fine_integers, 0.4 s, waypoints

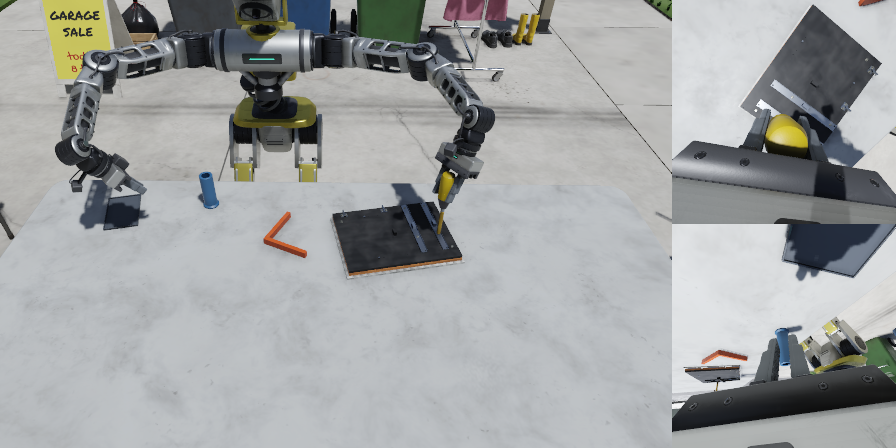R 474 -313 137, -37 45 -82, -77 -64 0, 14. L 533 504 169, 22 -30 -93, -82 -57 -1, 37. Base. Camera 1570 227 978, -75 0 -66, -1 100 0
47415,-31255,13693,-25052,11812,7954,1421,53303,50365,16901,25923,-13587,5153,3720,0,0,0

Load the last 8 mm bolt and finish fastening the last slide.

47420,-31245,13691,-25053,11815,7954,1421,53048,50500,16171,25926,-13570,5031,2750,-1,-1,0
